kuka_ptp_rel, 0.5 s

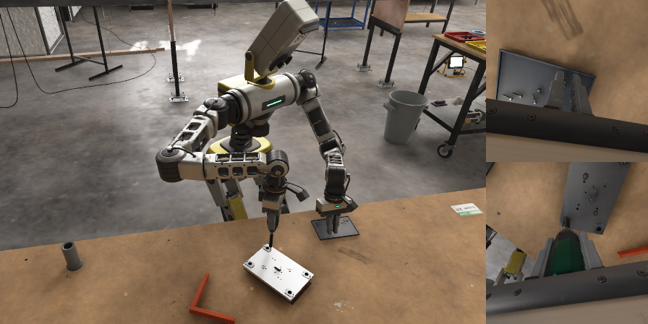R joints 83 64 -79 112 88 -94 16, 410 -280 165, 2 1 -100, 53 -85 0, 35. L joints 44 -3 -51 79 27 -97 27, 477 -46 29, 20 -10 -98, -43 -90 0, 11. Torso joints 369. Base. Camera 944 -883 925, -62 55 -57, 65 76 2

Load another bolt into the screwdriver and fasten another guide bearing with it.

R: PTP_REL {A1 -0.38, A2 -0.21, A3 -0.17, A4 -0.40, A5 -0.38, A6 0.39, A7 -0.22}
R: GRIP(24.9)
L: PTP_REL {A1 -0.59, A2 0.06, A3 -0.33, A4 -1.03, A5 -0.33, A6 1.37, A7 -0.30}
L: GRIP(6.9)
